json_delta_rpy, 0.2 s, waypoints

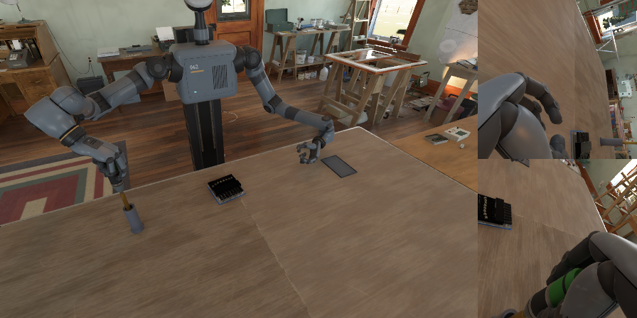R 540 -432 267, 1 0 -100, 48 88 0, 26, tips 17 17 124, 25 60 125, 6 59 125, -14 43 56. L 492 276 101, -15 -98 12, -84 20 50, 5, tips 18 -31 107, 25 -61 109, 6 -44 75, -13 -41 67. Base. Camera 1181 -288 722, -74 30 -60, 38 92 -2

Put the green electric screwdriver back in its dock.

{"right": {"position": {"x": -0.9, "y": 0.9, "z": -34.2}, "rotation": {"roll": -0.1, "pitch": 0.0, "yaw": 0.0}, "grip": 0.12, "thumb": {"thumb_x": 2.9, "thumb_y": 29.8, "thumb_z": -7.9}, "index": {"index_x": -1.0, "index_y": -14.3, "index_z": -5.1}, "middle": {"middle_x": 0.0, "middle_y": -14.3, "middle_z": -7.4}, "ring": {"ring_x": 0.1, "ring_y": -0.1, "ring_z": 0.0}}, "left": {"position": {"x": -0.3, "y": 0.3, "z": 0.1}, "rotation": {"roll": -0.1, "pitch": 0.0, "yaw": 0.0}, "thumb": {"thumb_x": 0.1, "thumb_y": -0.5, "thumb_z": 0.5}, "index": {"index_x": 0.1, "index_y": 0.6, "index_z": 0.0}, "middle": {"middle_x": 0.0, "middle_y": 0.0, "middle_z": 0.1}, "ring": {"ring_x": -0.1, "ring_y": 0.0, "ring_z": 0.1}}, "base": {"forward": 0.1, "left": -0.1, "turn_left": 0.0}}
